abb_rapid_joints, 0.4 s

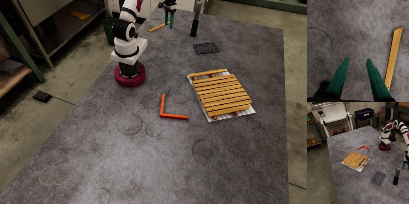R joints -83 48 80 -18 62 9, 57 473 74, 1 -2 -100, -85 52 -2, 39. Camera 403 -648 745, -23 56 -79, 93 38 0
MoveAbsJ [-83.4,48.1,80.4,-17.6,61.5,8.7], vmax, fine, tool0;
g_MoveTo 39.5;

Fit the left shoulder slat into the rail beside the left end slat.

MoveAbsJ [-90.5,60.1,56.2,-21.5,75.3,9.2], vmax, fine, tool0;
